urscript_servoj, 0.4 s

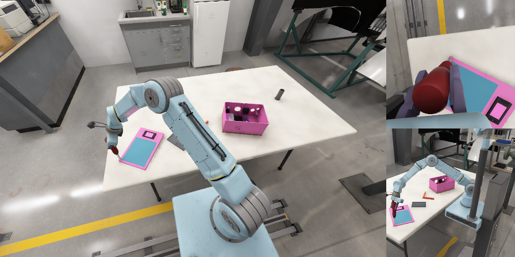R joints -24 56 25 81 6 34 101, 528 480 946, -4 53 -85, 100 8 0, 34. Torso joints 586. Base. Camera 13 165 1568, 61 -16 -78, -25 -97 0
servoj([-0.4272, 0.9820, 0.4303, 1.4058, 0.0978, 0.5946, 1.7623])
rq_move(134)
set_torso([0.586])
set_base([0.000, 0.000, 0.0000])

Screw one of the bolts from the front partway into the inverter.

servoj([-0.4263, 0.9891, 0.4345, 1.4099, 0.1045, 0.5748, 1.7603])
rq_move(255)
set_base([0.000, 0.000, 0.0001])
